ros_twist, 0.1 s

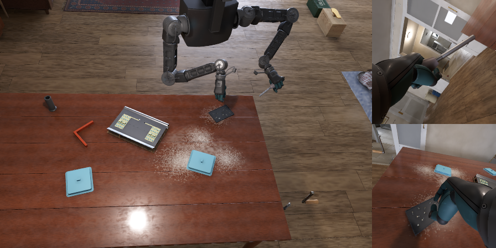R 415 -11 115, 22 26 -94, 77 -64 0, 3, tips 17 34 106, 18 61 108, 6 44 74, -10 40 66. L 448 386 120, 57 39 -73, -82 21 -53, 0, tips 36 -63 103, 19 -34 73, 5 -34 71, -9 -30 65. Base. Camera 1410 -727 1419, -54 26 -80, 33 94 8

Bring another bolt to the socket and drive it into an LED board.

right_twist: {linear: {x: -0.007, y: -0.060, z: -0.167}, angular: {x: -0.05, y: 0.12, z: -0.12}}
right_gripper: {position: 0.003}
right_thumb: {thumb_x: 0.000, thumb_y: 0.000, thumb_z: 0.000}
right_index: {index_x: 0.000, index_y: 0.000, index_z: 0.000}
right_middle: {middle_x: 0.000, middle_y: 0.000, middle_z: 0.000}
right_ring: {ring_x: 0.000, ring_y: 0.000, ring_z: 0.000}
left_twist: {linear: {x: 0.000, y: 0.000, z: 0.000}, angular: {x: 0.00, y: 0.00, z: 0.00}}
left_gripper: {position: 0.000}
left_thumb: {thumb_x: 0.000, thumb_y: 0.000, thumb_z: 0.000}
left_index: {index_x: 0.000, index_y: 0.000, index_z: 0.000}
left_middle: {middle_x: 0.000, middle_y: 0.000, middle_z: 0.000}
left_ring: {ring_x: 0.000, ring_y: 0.000, ring_z: 0.000}
cmd_vel: {linear: {x: 0.000, y: 0.000}, angular: {z: 0.00}}
